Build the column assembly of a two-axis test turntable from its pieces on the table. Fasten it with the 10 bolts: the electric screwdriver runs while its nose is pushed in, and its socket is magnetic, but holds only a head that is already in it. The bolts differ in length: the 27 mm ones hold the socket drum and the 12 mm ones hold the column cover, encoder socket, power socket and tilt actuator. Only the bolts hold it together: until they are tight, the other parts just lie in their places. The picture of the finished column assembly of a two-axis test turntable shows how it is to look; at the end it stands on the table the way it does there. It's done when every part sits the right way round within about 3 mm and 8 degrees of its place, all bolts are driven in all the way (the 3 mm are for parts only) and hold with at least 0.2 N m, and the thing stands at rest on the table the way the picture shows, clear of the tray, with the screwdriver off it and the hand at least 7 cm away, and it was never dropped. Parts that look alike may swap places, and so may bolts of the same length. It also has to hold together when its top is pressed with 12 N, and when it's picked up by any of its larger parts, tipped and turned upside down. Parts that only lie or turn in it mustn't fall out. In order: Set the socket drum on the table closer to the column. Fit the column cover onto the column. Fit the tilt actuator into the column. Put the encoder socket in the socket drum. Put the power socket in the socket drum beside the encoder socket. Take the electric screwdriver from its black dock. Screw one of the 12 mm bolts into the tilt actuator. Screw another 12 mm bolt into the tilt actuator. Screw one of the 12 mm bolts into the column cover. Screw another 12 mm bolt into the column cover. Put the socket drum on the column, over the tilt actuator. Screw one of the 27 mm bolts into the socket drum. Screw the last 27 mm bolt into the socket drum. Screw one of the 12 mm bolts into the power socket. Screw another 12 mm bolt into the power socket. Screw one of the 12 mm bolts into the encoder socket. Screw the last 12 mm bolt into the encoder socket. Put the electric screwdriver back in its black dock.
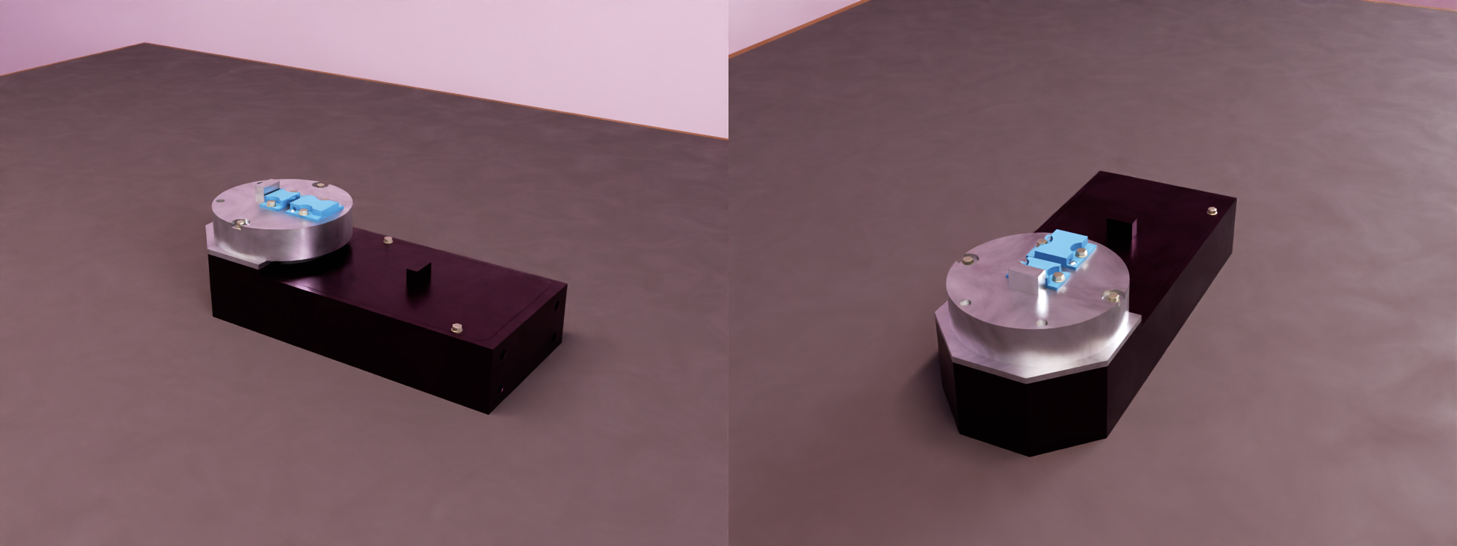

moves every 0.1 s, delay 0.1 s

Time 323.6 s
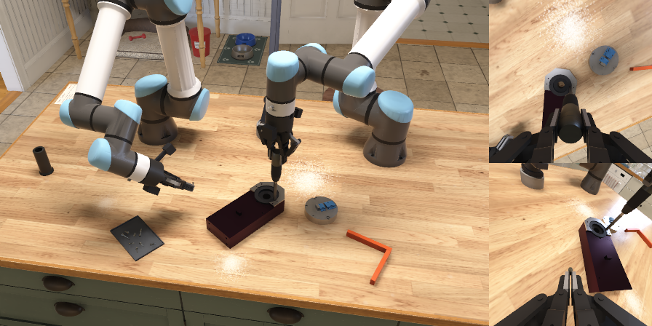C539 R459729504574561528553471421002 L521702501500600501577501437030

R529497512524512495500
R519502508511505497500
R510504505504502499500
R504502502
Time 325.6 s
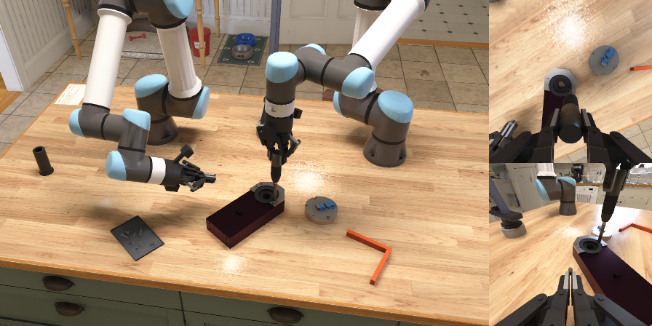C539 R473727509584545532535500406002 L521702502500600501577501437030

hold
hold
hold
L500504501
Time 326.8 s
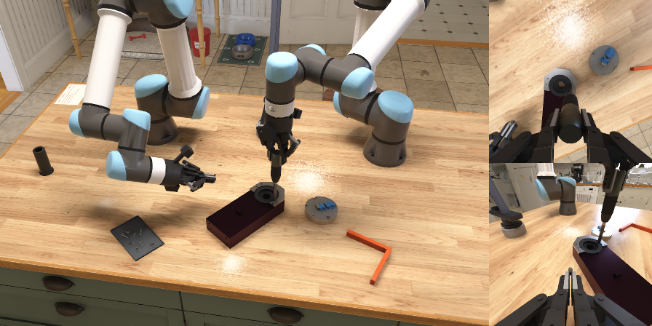C539 R473727509584545532535500406002 L521703502500600500577500437030

hold
hold
hold
hold
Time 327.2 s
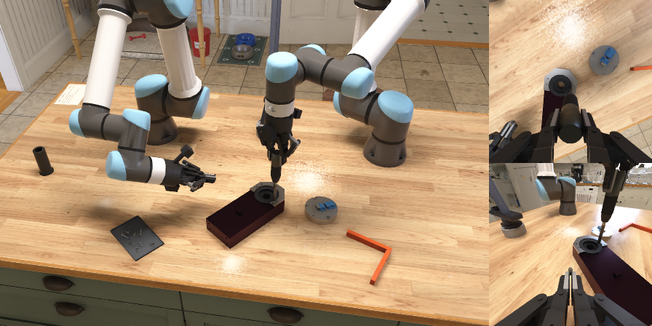C539 R473727509584545532535500406002 L521703502500600500577500437030

hold
hold
hold
hold
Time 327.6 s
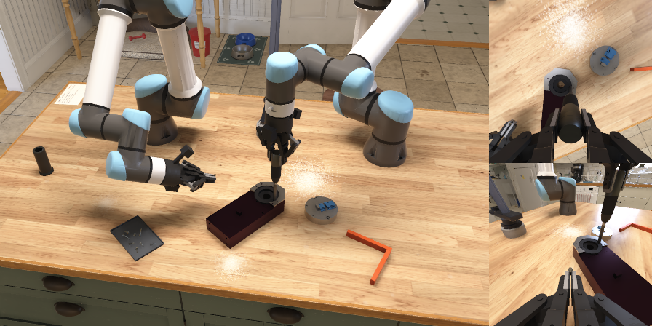C539 R473727509584545532535500406002 L521703502500600500578500437030

hold
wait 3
L501502500
L501498500
L499493500500501500500
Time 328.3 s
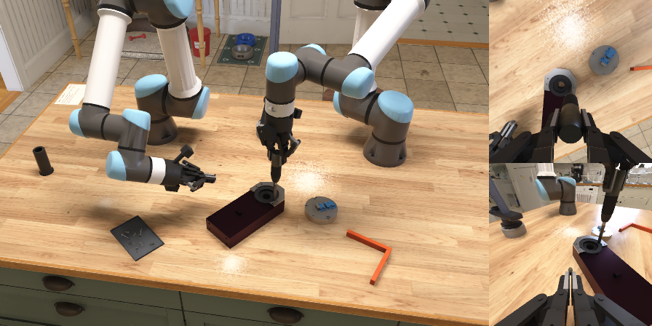C539 R473727509584545532535500406002 L521702502500600500577501437030

L495488501500503499500
L488482502500507500500
L476483506500513500500
L466484508500518500500
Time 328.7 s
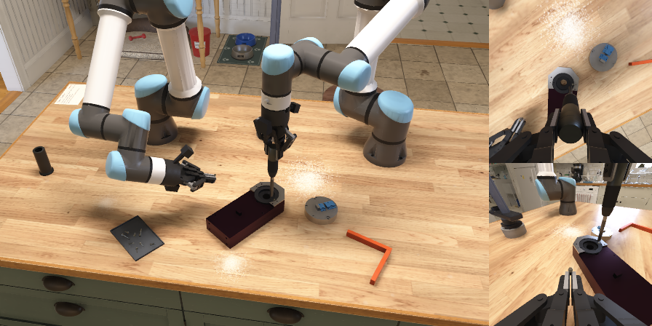C539 R473727509584545532535500407002 L517697502500600500572500431030

L462485508500520500500
L461484508500521500500
L459483510500523500500
L459482511501523501500
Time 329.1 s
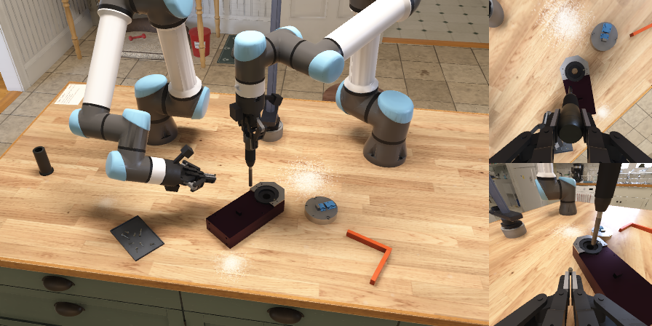C539 R473727509584545532536500407002 L500690506501600500546499411030

L459482511501522501500
L460483509500521501500
L463486508500520501500
L470491506500516500500
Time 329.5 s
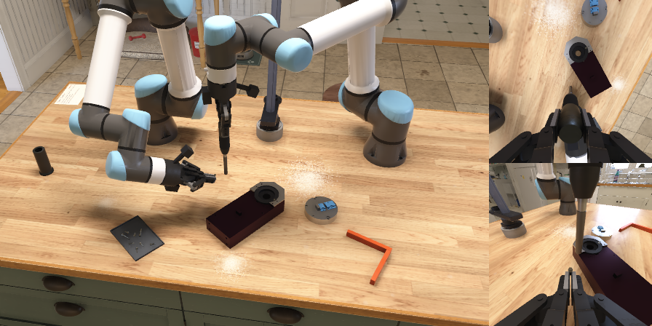C539 R473727509584545532536500407002 L482682511501600500514499401030

L481498504500510500500
L493504502501505501500
L498504501
L500501500500500500500
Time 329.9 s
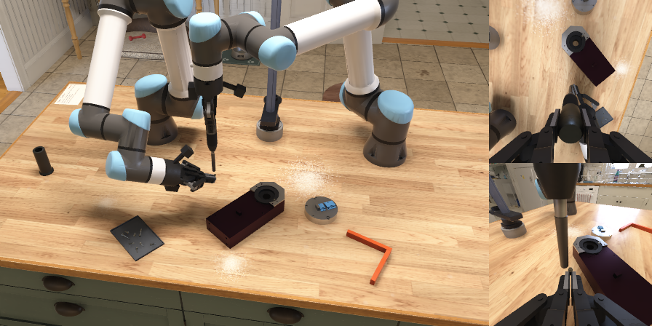C539 R473727509584545532535500406002 L475682512500600500500500400030

hold
hold
hold
hold
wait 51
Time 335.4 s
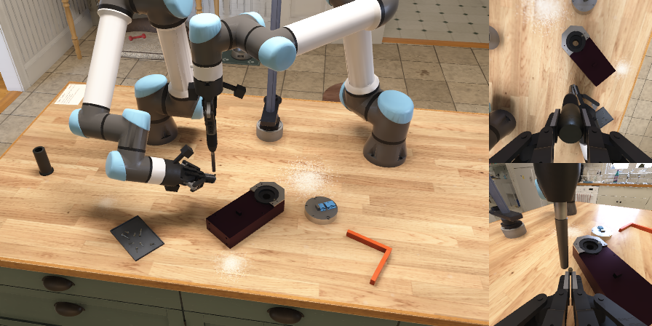C539 R473727509584545532535500406002 L475682512501600500501500400030

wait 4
L500499499
L501500497
L501502495
L501503496
L501503498
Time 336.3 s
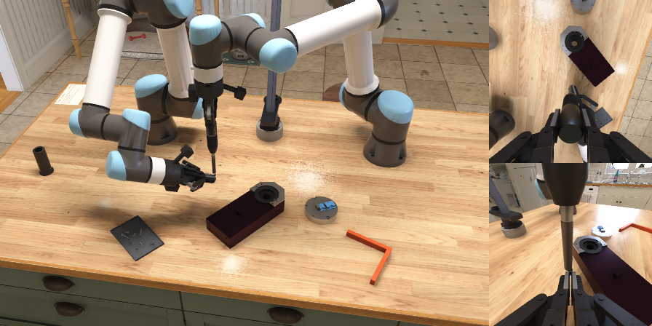C539 R473727509584545532535500406002 L476683511501600500501500400030

L501502499
L500501499
L500500499
L501500499
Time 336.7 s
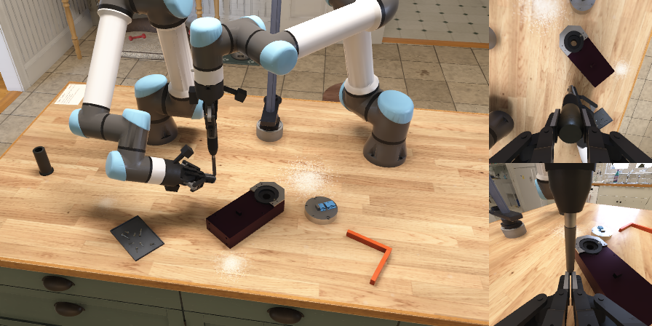C539 R473727509584545532535500407002 L476684511500600500501500400030

hold
L500500501
hold
L499500501500499500500
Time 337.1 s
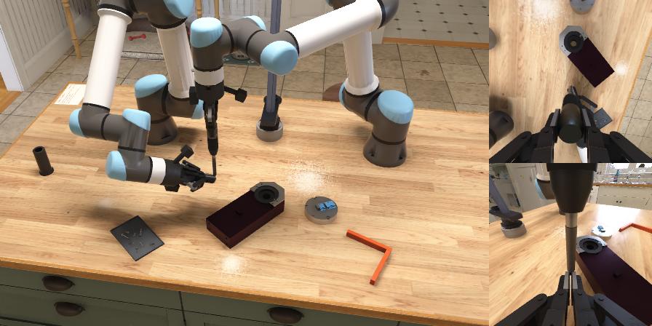C539 R473727510584545532536500407002 L476684511501600500501500400030

L499500500500492500500
L499500499500485500500
L500500499500482501500
L501500499500481501500
